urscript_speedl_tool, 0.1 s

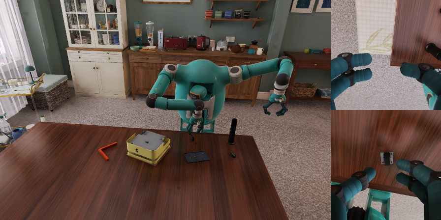R 209 839 1293, -4 99 17, -97 0 -22, 29, tips 0 -24 145, 12 23 147, -12 23 147. L 681 647 1203, 0 100 0, -100 0 10, 36, tips 0 28 130, 12 -26 131, -12 -26 130. Base. Camera 922, 0 46 89, 100 -1 0

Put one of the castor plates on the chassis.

speedl(in_tool([0.003, -0.001, 0.010, 0.00, 0.00, 0.00]), a=5) # right
rq_move(196) # right
set_thumb([0.000, 0.000, 0.000]) # right
set_index([0.000, 0.000, 0.000]) # right
set_middle([0.000, 0.000, 0.000]) # right
speedl(in_tool([0.000, 0.000, 0.000, 0.00, 0.00, 0.00]), a=5) # left
rq_move(181) # left
set_thumb([0.000, 0.000, 0.000]) # left
set_index([0.000, 0.000, 0.000]) # left
set_middle([0.000, 0.000, 0.000]) # left
set_base([0.000, 0.000, 0.00])
